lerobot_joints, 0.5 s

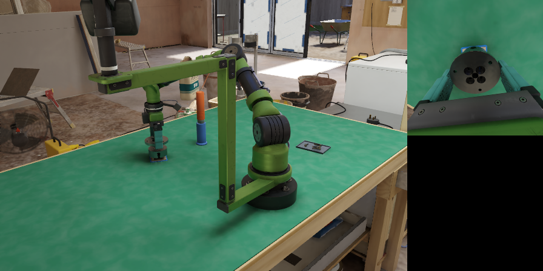R joints 28 54 60 87 -71 80 -47, 477 80 73, 0 1 -100, -90 43 0, 90. Camera -605 806 596, 69 -62 -37, -67 -74 -3
{"j1.pos": 27.8, "j2.pos": 53.7, "j3.pos": 60.1, "j4.pos": 86.8, "j5.pos": -71.3, "j6.pos": 80.5, "j7.pos": -46.7, "grip.pos": 95}

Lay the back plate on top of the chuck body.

{"j1.pos": 27.8, "j2.pos": 54.7, "j3.pos": 59.2, "j4.pos": 87.5, "j5.pos": -71.6, "j6.pos": 78.7, "j7.pos": -45.7, "grip.pos": 85}
